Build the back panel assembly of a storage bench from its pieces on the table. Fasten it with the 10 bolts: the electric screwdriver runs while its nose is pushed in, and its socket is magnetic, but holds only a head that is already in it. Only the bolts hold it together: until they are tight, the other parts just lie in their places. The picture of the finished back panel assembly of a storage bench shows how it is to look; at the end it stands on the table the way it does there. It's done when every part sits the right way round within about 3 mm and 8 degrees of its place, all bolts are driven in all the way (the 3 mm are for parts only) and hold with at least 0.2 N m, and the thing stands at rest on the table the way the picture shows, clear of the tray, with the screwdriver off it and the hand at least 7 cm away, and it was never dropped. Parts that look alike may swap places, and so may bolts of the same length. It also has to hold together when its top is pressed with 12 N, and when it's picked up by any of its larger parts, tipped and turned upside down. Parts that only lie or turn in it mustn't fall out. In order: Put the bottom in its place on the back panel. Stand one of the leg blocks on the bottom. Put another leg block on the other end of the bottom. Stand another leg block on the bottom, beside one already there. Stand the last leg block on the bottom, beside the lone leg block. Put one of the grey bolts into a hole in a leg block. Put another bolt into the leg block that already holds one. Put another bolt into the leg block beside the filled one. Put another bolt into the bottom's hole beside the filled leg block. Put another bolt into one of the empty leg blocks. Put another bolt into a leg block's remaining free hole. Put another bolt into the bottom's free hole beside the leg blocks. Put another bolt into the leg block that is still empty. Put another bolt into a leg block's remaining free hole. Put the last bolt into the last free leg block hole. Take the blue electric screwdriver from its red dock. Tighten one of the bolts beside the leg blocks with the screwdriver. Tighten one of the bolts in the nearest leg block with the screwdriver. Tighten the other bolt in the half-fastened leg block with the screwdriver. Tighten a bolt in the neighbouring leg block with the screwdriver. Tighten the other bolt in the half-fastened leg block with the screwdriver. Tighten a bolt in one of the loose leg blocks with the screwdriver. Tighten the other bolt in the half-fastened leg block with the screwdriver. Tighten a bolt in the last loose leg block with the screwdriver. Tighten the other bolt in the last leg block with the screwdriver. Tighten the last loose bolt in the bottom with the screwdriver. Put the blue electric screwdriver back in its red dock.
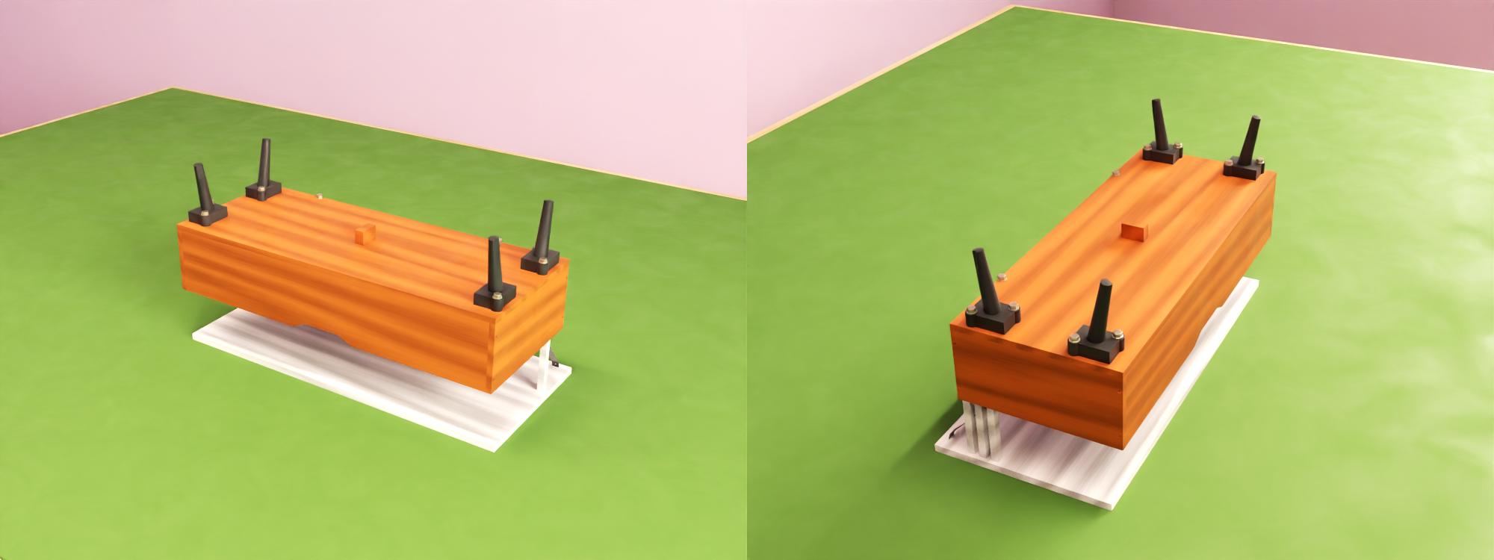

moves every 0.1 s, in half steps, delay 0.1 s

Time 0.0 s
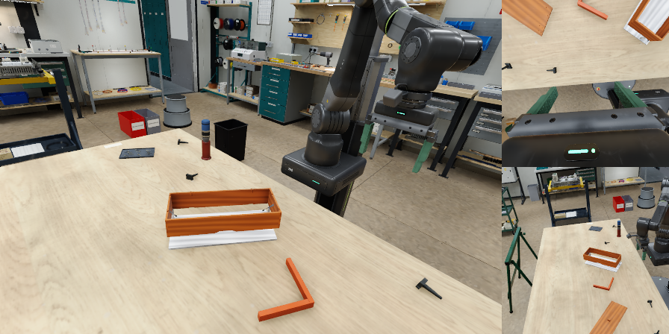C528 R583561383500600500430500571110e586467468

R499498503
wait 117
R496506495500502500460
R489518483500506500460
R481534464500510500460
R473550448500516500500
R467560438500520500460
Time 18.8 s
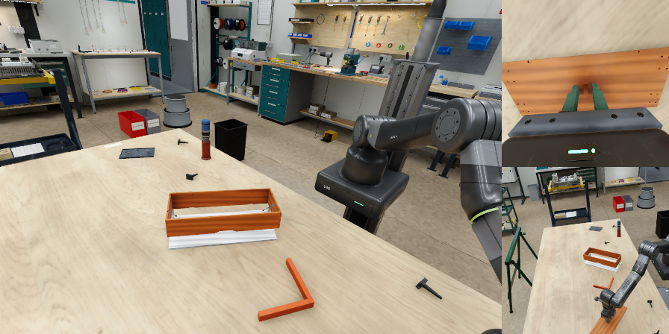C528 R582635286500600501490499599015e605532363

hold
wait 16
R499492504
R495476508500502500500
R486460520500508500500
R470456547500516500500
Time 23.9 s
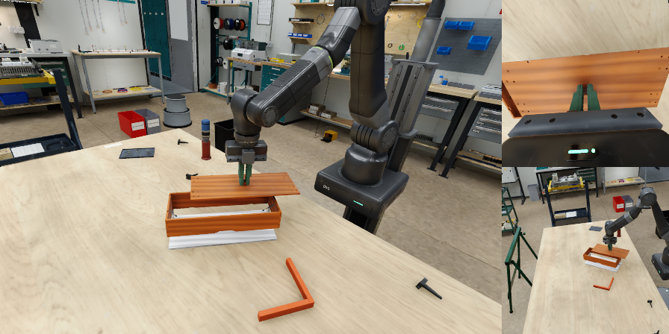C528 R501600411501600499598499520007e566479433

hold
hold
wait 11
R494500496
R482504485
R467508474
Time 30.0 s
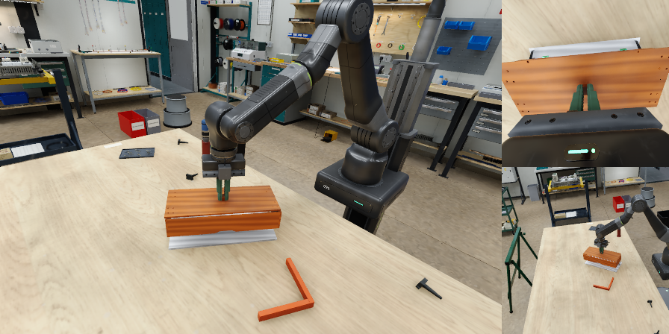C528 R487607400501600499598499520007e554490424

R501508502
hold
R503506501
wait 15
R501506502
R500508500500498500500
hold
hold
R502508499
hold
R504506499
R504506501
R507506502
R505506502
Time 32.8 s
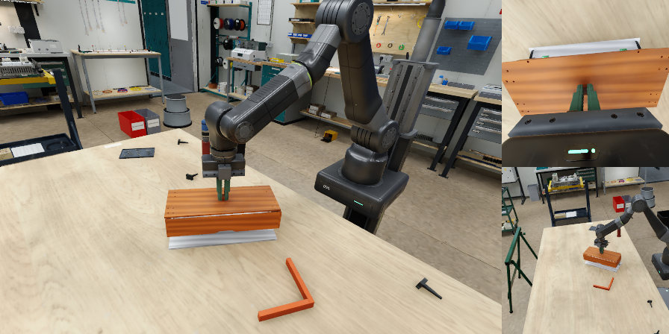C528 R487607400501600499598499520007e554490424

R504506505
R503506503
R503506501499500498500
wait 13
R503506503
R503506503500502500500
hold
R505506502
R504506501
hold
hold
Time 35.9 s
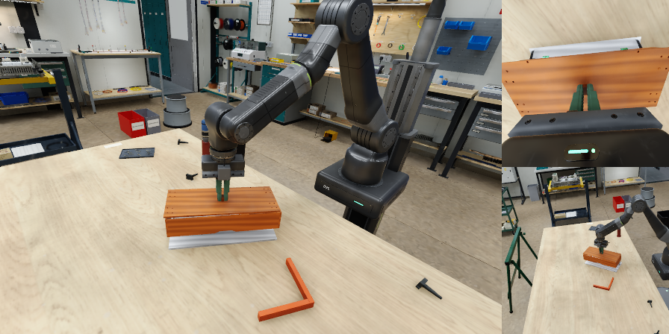C528 R487607399501600499598499519007e553490425

hold
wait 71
R503502503
R503494503
R503484508
R502480516500500500500
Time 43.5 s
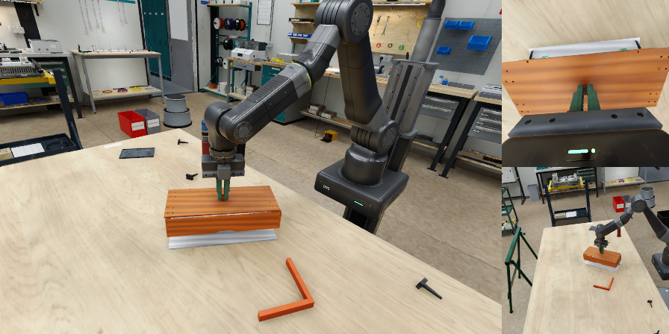C528 R487606400502600499598498520007e554489425

R499484528499500503500
R500488530
R501492525501500502500
R501496515
hold
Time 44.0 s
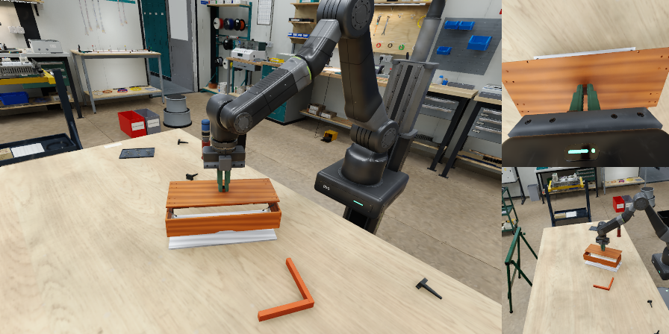C528 R486604406501600499598500520007e555487429

hold
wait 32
R504496494
R506496476
R510498464
R509504467499500498500
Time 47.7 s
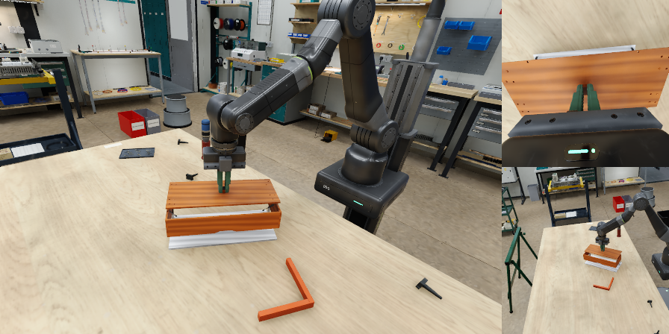C528 R487603403500600499598500520007e555487428

R507506478497500499500
R505508490
R503506497
R502504499
R500504500
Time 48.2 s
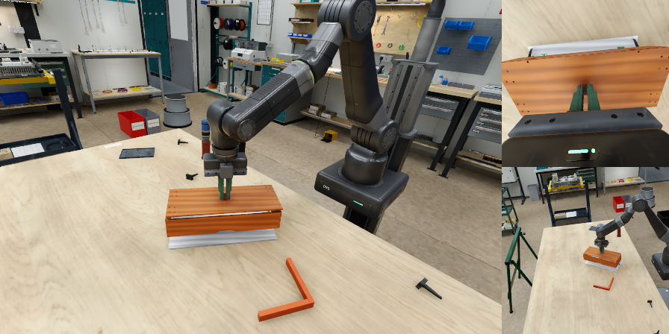C528 R488606399501600498598499520007e555489425

R502504499
R502502499
R503502501
R503504501
R500504500
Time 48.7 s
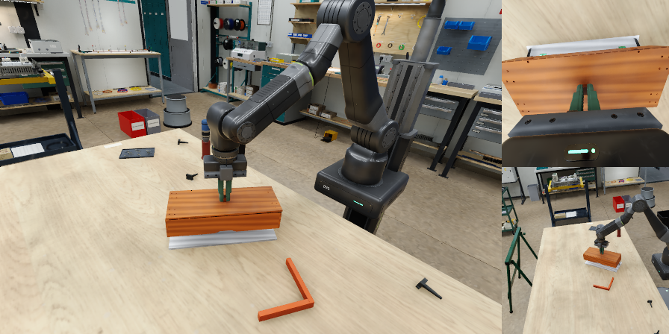C528 R488607399501600499598499520007e554489424

R500504500
hold
R498504501
hold
hold
hold
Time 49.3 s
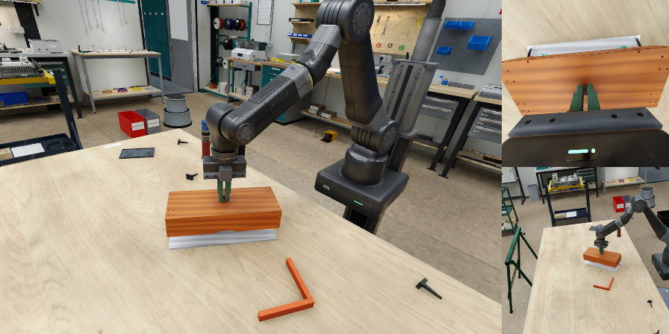C528 R488607398501600499598499520007e554490424

R504500501
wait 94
R503502501500500500519
hold
hold
hold
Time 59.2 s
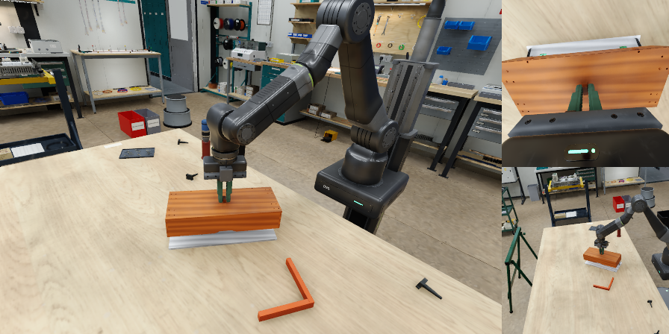C528 R488608399501600499598499520026e554490424

hold
hold
R499486504
R497464510500502500500
R488450532498508501500
R476454562497516503500
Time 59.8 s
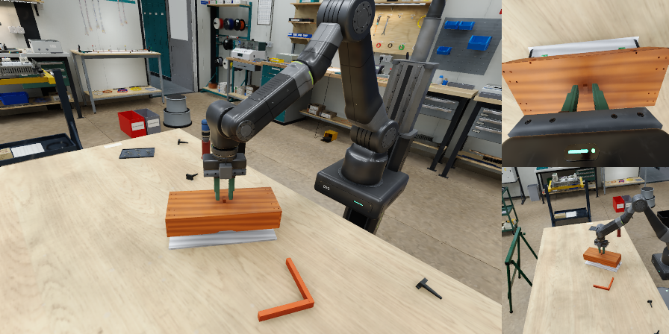C528 R487603400501600498598499518026e556487427

R465474585497522503505
R463502592496522501500
R462524595494522502500
R464538594494524502497
R464540594497524503500
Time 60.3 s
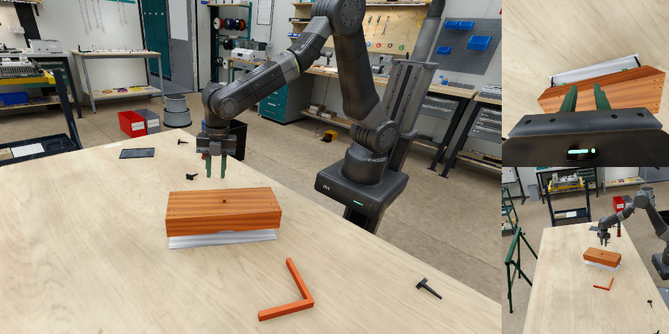C528 R478601421499600494600501501031e552486437

R465542591497522503500
R465540591494522502500
R467538591494522502500
R467536591496522501500
R467536591496524501500
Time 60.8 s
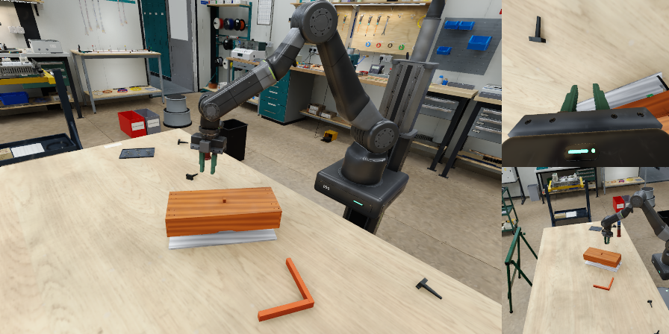C528 R468613446496599490598502479028e540493449

R465540591494524502500
R463542592494522502500
R466542589496522501500
R468540582496520501500
R473532567496516501500
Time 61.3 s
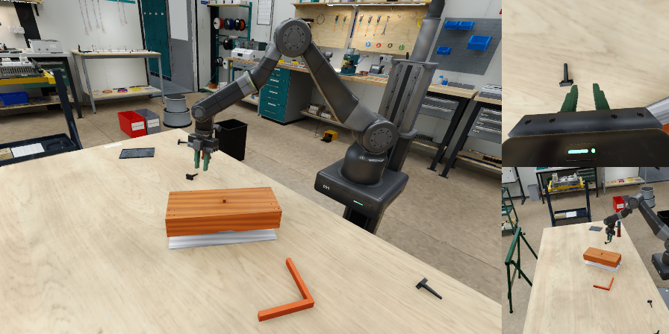C528 R457625473492599486590501456028e527506466

R484520548496512501500
R493510528498508501500
R498502511
hold
hold
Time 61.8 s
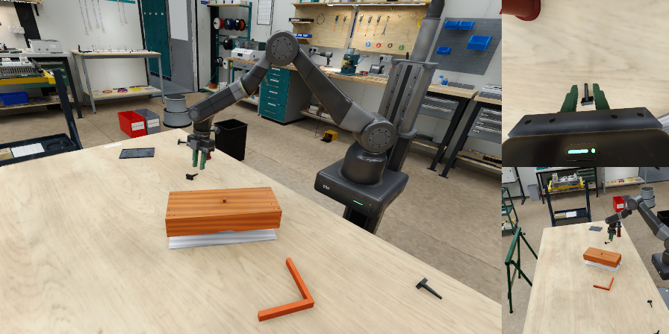C528 R453630483491598485586500449028e524510470

hold
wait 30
R500504494500502500500
R495516481
R494524479500502500500
R496524489
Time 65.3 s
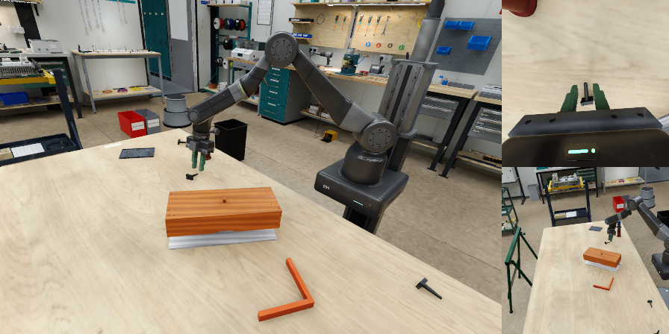C528 R452632481491598485586500449028e523511469

R499516496
R501508497
R502502499
R501502502
R501504502
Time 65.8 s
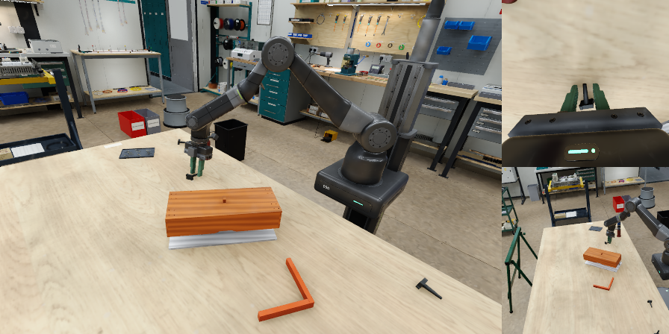C528 R451636479491598485585500448028e521514468

R502504499
R502502499
R502502499500502500472
hold
hold
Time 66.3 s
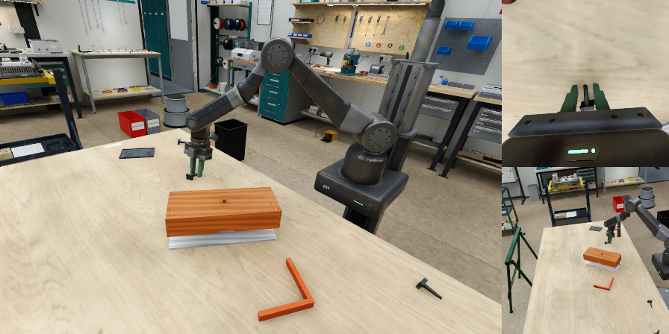C528 R451637479491598485585500447020e521515468

hold
hold
hold
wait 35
R502500499
R504490499500508500500
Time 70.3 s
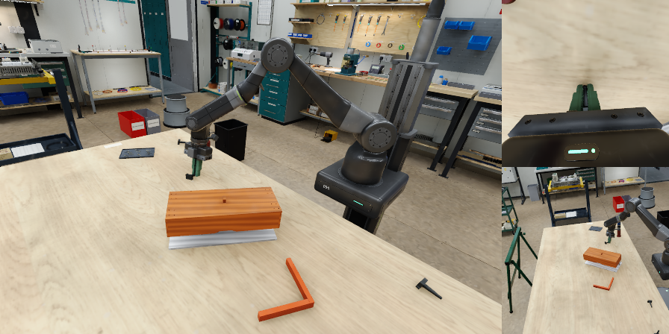C528 R451637479491598485585500447007e521515468

R505478496500522500500
R507478495501536502500
R508492493501546502500
R509506495500536500500
R506514498500520500500
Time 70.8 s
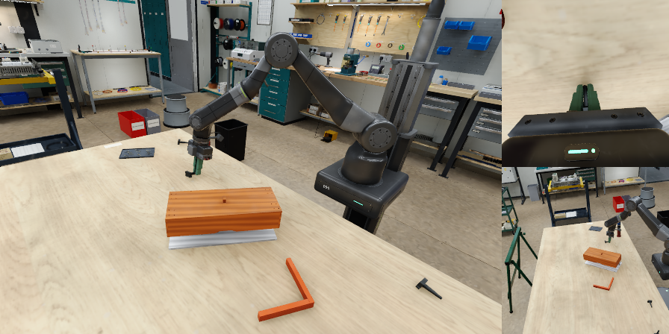C528 R452634478487598488567500426007e523511467

R504514501
R502508499
R502502499
hold
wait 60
R502502499498502501521
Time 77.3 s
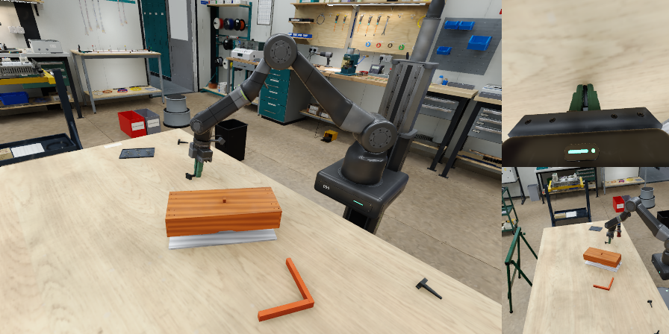C528 R452637478487598489563500422007e523512466

hold
hold
hold
R501498502
R503482501493498505500
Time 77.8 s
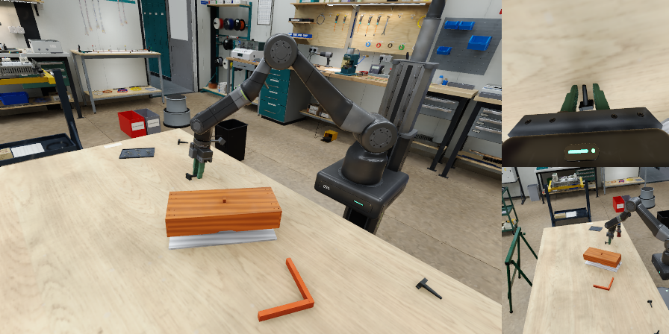C528 R453637477486598488562499422028e523512466

R504466499484496508500
R508466497468492518500
R509480497455490529500
R509486501452494539500
R507486502455500546500
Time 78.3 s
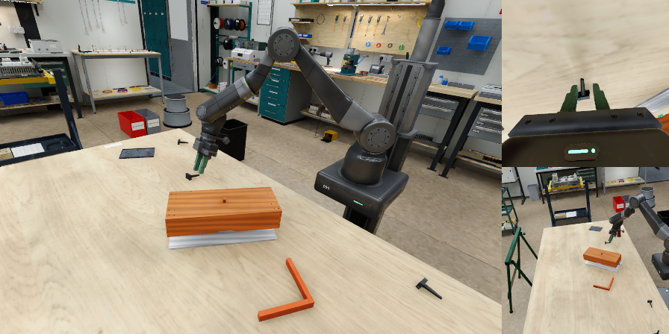C528 R454631477468586459568490427028e527507479

R504486505466506546500
R503488508476510545500
R503490508485512535500
R503492508491510522500
R503494503497506514500
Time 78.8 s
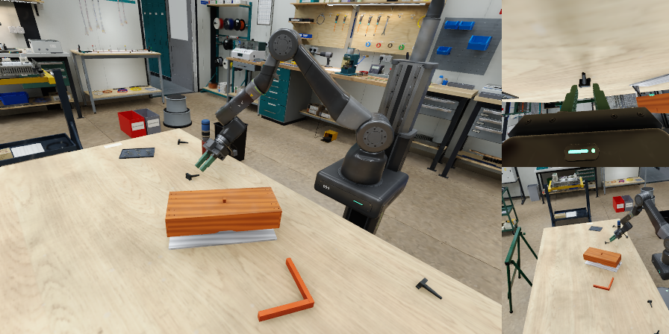C528 R454628479440561448564498423028e530508491

R504498501499504509500
hold
hold
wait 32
R501500497
R492508490
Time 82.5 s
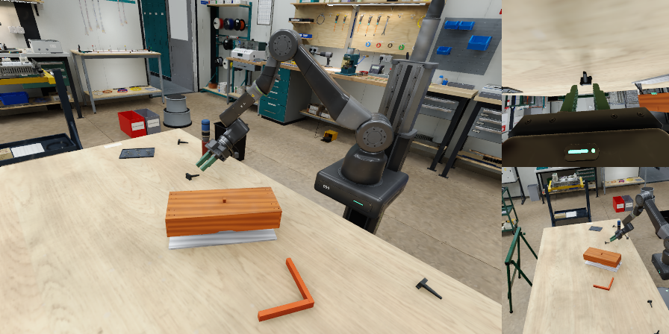C528 R454628480436557449562500422028e530509493

R483518483498502501500
R486524486
R494522494500500500500
R499514498
R502508499
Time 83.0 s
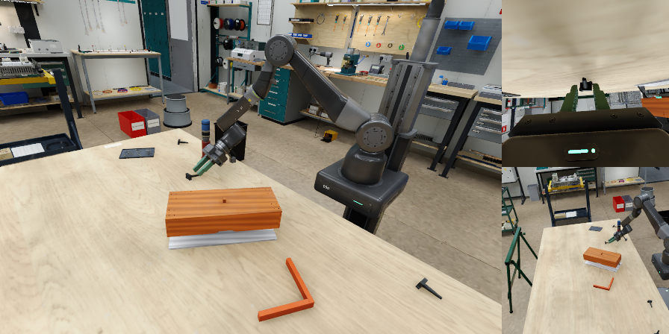C528 R451633477435557449562500421028e527513493

R502504499
R502504499
R502504499
hold
R503500501
